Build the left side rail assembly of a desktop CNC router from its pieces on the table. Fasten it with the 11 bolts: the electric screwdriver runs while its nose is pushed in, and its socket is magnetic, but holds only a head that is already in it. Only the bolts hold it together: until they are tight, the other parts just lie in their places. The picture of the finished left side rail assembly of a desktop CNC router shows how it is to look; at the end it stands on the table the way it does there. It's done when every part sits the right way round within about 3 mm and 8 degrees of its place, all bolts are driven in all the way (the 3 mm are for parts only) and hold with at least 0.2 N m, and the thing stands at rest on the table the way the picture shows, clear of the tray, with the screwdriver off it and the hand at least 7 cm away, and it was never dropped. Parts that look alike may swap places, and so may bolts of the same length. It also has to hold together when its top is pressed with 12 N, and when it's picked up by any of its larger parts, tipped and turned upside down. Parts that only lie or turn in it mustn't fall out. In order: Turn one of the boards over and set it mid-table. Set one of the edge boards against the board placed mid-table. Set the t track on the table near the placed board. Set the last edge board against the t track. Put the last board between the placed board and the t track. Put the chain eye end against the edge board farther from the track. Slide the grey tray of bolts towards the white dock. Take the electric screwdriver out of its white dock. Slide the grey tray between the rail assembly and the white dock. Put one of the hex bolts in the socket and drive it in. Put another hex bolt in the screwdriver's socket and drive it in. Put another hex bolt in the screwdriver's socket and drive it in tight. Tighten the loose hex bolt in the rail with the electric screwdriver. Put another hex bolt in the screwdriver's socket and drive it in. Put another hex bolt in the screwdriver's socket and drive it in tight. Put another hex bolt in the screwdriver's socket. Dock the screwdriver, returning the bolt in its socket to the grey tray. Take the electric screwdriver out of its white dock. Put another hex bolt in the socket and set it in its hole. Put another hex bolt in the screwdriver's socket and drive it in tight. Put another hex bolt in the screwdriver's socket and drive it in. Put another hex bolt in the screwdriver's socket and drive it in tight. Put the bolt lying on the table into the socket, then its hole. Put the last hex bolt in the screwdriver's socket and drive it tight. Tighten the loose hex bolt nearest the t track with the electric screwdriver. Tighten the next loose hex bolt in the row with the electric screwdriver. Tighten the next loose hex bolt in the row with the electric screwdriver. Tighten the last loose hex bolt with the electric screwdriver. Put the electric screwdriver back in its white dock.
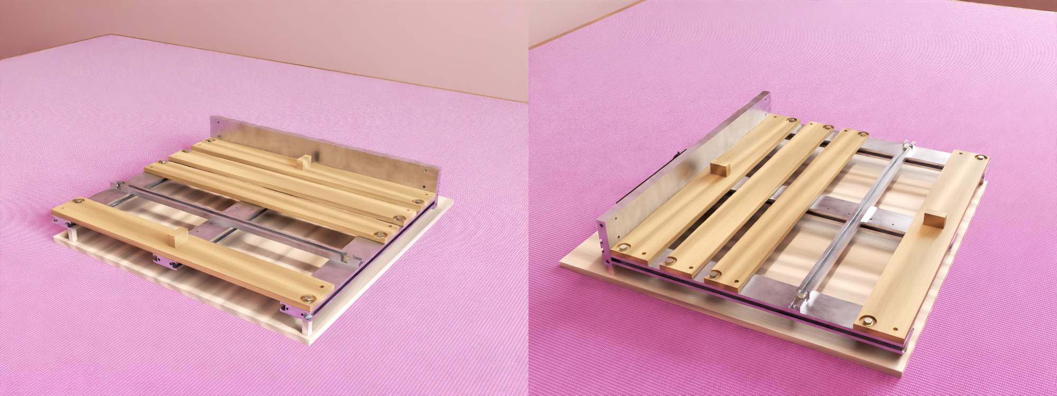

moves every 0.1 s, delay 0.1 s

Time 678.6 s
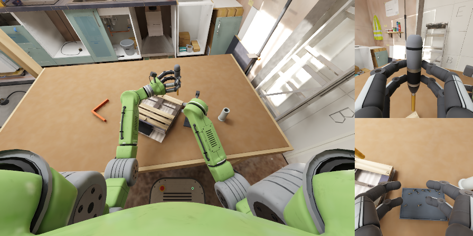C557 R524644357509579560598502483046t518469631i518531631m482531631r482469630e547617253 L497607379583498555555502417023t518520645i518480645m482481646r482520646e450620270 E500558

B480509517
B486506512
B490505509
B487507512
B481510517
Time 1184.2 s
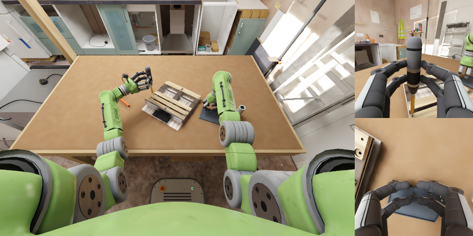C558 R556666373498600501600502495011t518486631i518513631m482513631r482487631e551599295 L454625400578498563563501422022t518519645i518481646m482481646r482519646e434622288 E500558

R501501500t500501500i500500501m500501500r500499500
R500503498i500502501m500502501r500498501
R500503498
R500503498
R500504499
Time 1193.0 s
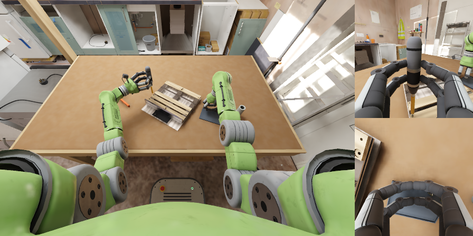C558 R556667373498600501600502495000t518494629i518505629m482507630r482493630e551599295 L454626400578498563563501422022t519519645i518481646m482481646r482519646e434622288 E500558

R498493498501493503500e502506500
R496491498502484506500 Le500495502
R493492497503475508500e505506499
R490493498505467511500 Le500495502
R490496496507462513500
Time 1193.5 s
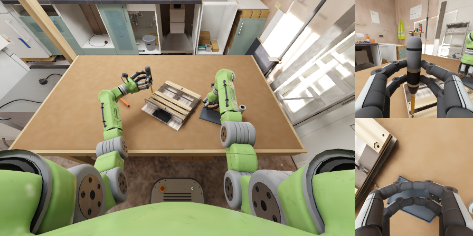C558 R553662373490599502598510518000t518494629i518505629m482507630r482493630e552599294 L454624400578497563563502422022t519519645i518481646m482481646r482519646e434621288 E500558

R490491497511461513500e508508496
R490493495513461513500 L503499498e501501500
R491490497516461513500 L507495496
R492488498519462512500 L515491493
R492490497521464511500 L527489488
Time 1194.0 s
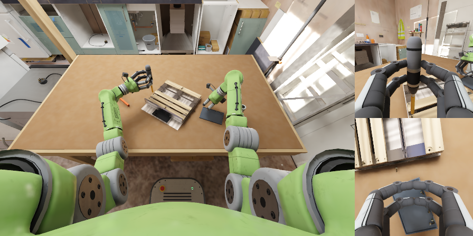C558 R548658372464593506557516580000t518494629i518505629m482507630r482493630e556604291 L455623400578498563563501422022t519519645i518481646m482481646r482519646e434621287 E500558

R492488498524465510500 L536484484
R492488498527466509500 L542481481
R494488498529467508500 L544480481501499499500
R495489498531469507500 L545480481
R496488498533471507500 L546480482
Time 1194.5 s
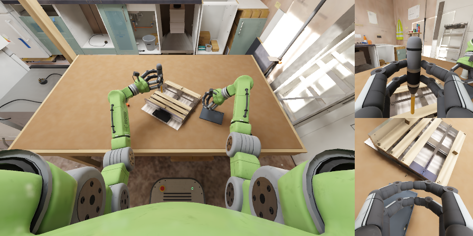C558 R543653372442580516495477597000t518494629i518505629m482507630r482493630e559609287 L474615392577498564564501423022t519519645i518481646m482481646r482519646e443624277 E500558

R497487498535473506500 L546479482
R498487498537475504500 L545478482501500500500
R499487497538477503500 L544478483
R500487497540479502500 L543478483
R501488497542482501500 L542479481
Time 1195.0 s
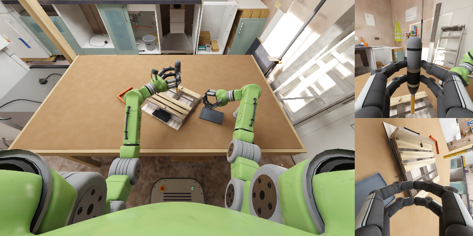C558 R541645373425559530460423550000t518494629i518505629m482507630r482494630e562617282 L499605383577497564564502423022t519519645i518481646m482481646r482519646e450624268 E500558

R502490497536486500500 L534483482
R501494498520493500500 L517490489
R500497499506498500500 L504496496
hold
hold
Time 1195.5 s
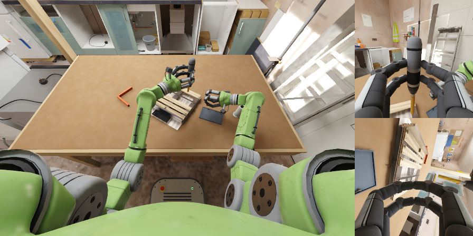C558 R541640373418541539455411499000t518494629i518505629m482507630r482494630e563622279 L513598377577497564564502423022t519519645i518481646m482481646r482519646e453623265 E500558

hold
hold
R500498498504499499500 L503497497
R502494497521494498500 L519490491500499500500
R505490495537491498500 L535482485
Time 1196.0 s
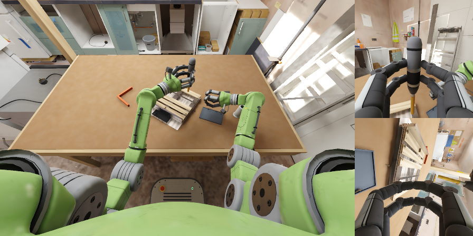C558 R541640373418541539454411498000t518494629i518505629m482507630r482494630e563622278 L513598376577497564564502423022t519519645i518481646m482481646r482519646e453623265 E500558

R508487493544491497500 L543479480
R510486492546493496500 L545479479
R510487492547496495500 L546480479501500500500
R510489492546499494500 L543482481
R510490491543501493500 L535486484
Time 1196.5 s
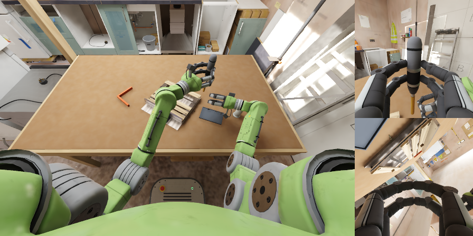C558 R545632370414512549453445431000t518494629i518505629m482507630r482494630e563629273 L536588368576497565565502424022t519519645i518481646m482481646r482519646e458618264 E500558

R509491491538502494500 L526491488500499499500
R507493492528503496500 L515497492
R503496495517502497500 L507500496
R500498497508501499500 L501500498
hold
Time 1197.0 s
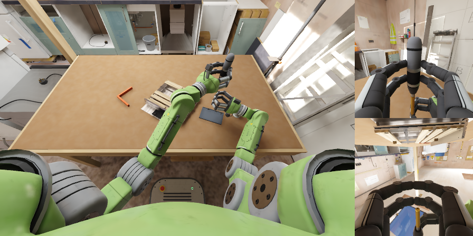C558 R550628367416490553447498415000t518494629i518505629m482507630r482494630e563633269 L548585363575497566566501425022t519519645i518481646m482481646r482519646e462616264 E500558

hold
hold
hold
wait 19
L500500499t499473488
L501503501i501543473
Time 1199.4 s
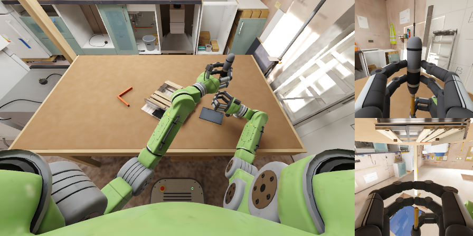C558 R550627366416489553447499415000t518494629i518505629m482507630r482494630e563633268 L549585362575497566566501425022t519519645i518481646m482481646r482519646e463616264 E500558

L501507502
L500509502t500473487
L500509501i501542473
L499505499
L499504499
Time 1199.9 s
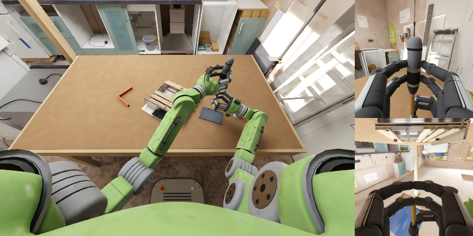C558 R550628366416489553447499415000t518494629i518505629m482507630r482494630e563633268 L549590364575497566566501425022t518520645i518482645m482481646r482519646e463617264 E500558

L498505499
L498507499
L498506499
L498506500
hold
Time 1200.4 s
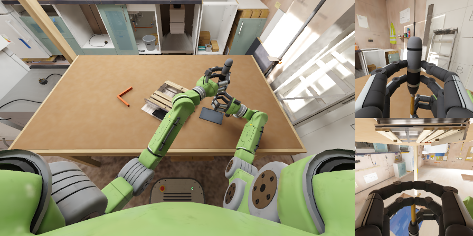C558 R550628366416489553447499415000t518494629i518505629m482507630r482493630e563633268 L549592364575496566566501425022t518520645i518482646m482481646r482519646e462618264 E500558

hold
hold
L498504498
hold
hold
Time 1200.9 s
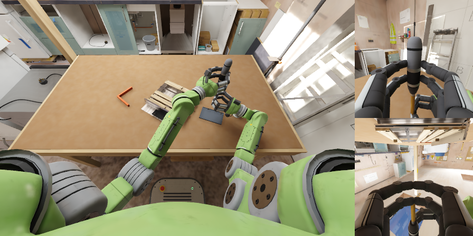C558 R550628366416489553447499415000t518494629i518505629m482507630r482494630e563633268 L549592364575496566566501425022t518520645i518482645m482481645r482520646e462618263 E500558

L499504498
L500504498r500455469
L500504498
L500505499
hold
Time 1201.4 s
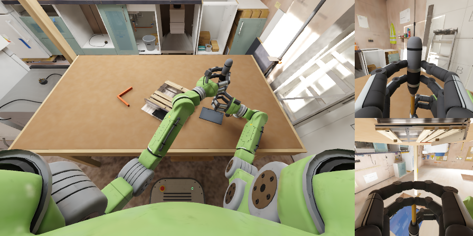C558 R550628366416489553447499415000t518494629i518505629m482507630r482494630e563633268 L549592364575496566566501425022t518519645i518482645m482481645r482520646e462618263 E500558

hold
L499502499
L499501499
L499499499
L499498499
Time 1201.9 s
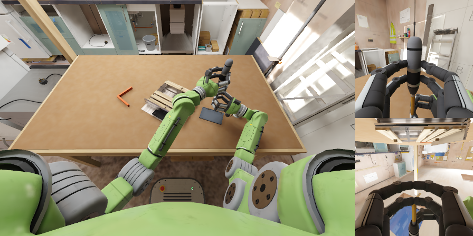C558 R550628366416489553447499415000t518494629i518505629m482507630r482494630e563633268 L549592364575496566566501425022t518520645i518482645m482481645r482520646e462618263 E500558

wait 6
Rt500504498i500493496m500491495r500509495
Rt500503498i500494497m500493496r500507496
R500499499t500502499i500495498m500494497r500506497
R500501498i500496498m500495497r500505497
R499504498t500502499i500497498
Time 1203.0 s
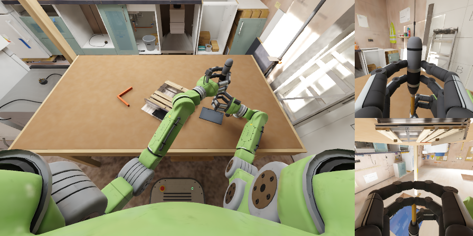C558 R550628366416489553447499415000t518493629i518505629m482507630r482493630e563633268 L549592364575497566566501425022t518519645i518482645m482481645r482520646e463618264 E500558

R499508497i500497498m500496498r500504498
R499512497t500501499
R499515498i500497498m500497498
R499512499t500502499m500497498 Lt501472487
Rm500497499 L499498499
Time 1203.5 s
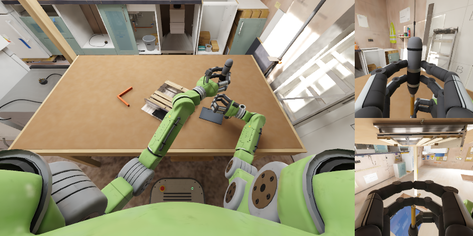C558 R550634366416489553447499415000t518493630i518505629m482505629r482495630e563633268 L549592364575497566566501425022t518520645i518482645m482481645r482519646e462618264 E500558

Ri500497499
R499499499
hold
hold
hold
hold
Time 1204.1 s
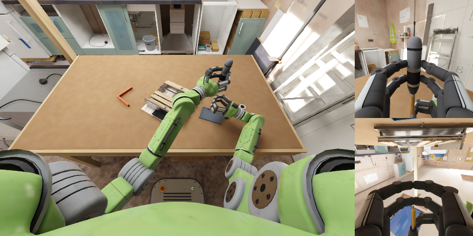C558 R550635366416489553447499415000t518493630i518505630m482505629r482494630e563634268 L549592364575497566566501425022t519519645i518482645m482481645r482519646e463618264 E500558

hold
hold
hold
hold
hold
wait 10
